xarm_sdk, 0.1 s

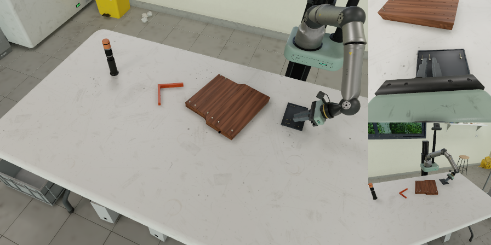R 633 62 794, 4 -76 -65, -100 -5 1, 12. Base. Camera 1635 2 1849, -56 -29 -77, -42 91 -3
arm.set_servo_cartesian([632.9, 62.0, 793.5, 179.5, -49.8, -86.5])
arm.set_gripper_position(93)
base.move(0.0, 0.0, 0.0)

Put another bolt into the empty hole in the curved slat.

arm.set_servo_cartesian([632.9, 50.1, 783.8, 179.5, -49.8, -86.4])
